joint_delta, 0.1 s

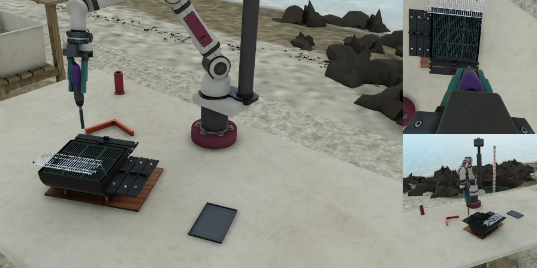R joints 32 26 77 -11 82 -84, 428 -204 281, 23 10 -97, 43 -91 1, 29. Camera 1178 902 839, -68 -55 -49, -64 77 1

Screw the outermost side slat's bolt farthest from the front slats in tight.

R438471544507469570471
